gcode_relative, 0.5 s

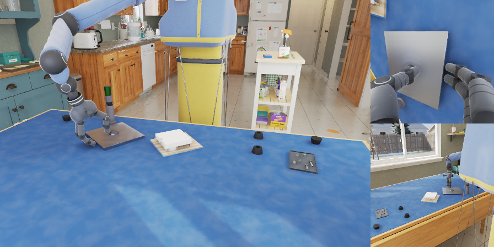R 742 -270 35, -30 21 -93, 77 -52 -37, 60, tips 0 -42 176, 15 40 178, -15 40 178. Base. Camera 1659 386 522, -89 -25 -38, -27 96 0

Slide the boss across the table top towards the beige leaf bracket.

G91 G1 X-10.6 Y-9.3 Z1.7 A0.4 B-0.2 C-0.3 S71.5
M100 (middle) 0.0 -0.5 -0.8
